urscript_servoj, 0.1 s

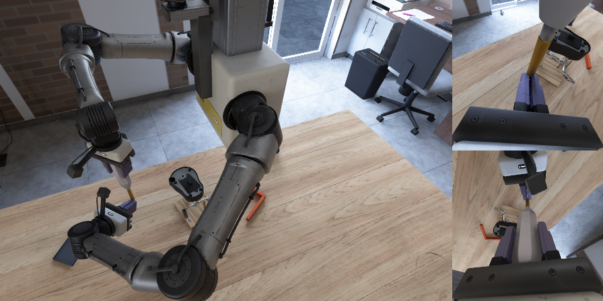R joints 105 0 -94 96 105 -85 51, 401 123 1119, -1 -1 -100, 70 -72 0, 34. L joints 69 42 -93 91 141 -82 76, 412 133 943, -70 -59 -40, -65 76 0, 2. Torso joints 364. Base. Camera 337 664 1701, -29 -61 -73, -91 41 2
servoj([1.8345, -0.0061, -1.6459, 1.6794, 1.8316, -1.4783, 0.8900]) # right
rq_move(163) # right
servoj([1.2025, 0.7285, -1.6200, 1.5876, 2.4647, -1.4273, 1.3264]) # left
rq_move(250) # left
set_torso([0.364])
set_base([0.000, 0.000, 0.0000])

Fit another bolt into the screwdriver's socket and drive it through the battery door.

rq_move(255) # right
servoj([1.2114, 0.6909, -1.6245, 1.5494, 2.4544, -1.4983, 1.2974]) # left
rq_move(247) # left
